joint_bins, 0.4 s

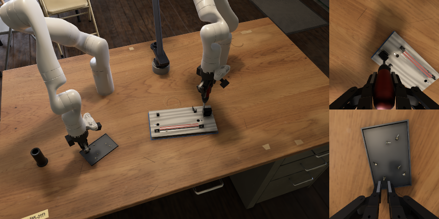R joints -47 41 -35 115 40 36 92, 424 -484 44, 0 0 -100, 96 29 0, 12. L joints 82 33 67 110 -35 60 -29, 379 96 170, 1 1 -100, 50 -87 0, 32. Camera 1155 -357 1109, -60 20 -77, 31 95 0

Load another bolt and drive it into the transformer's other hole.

127 128 128 127 128 128 129 27 128 129 127 128 127 127 128 0
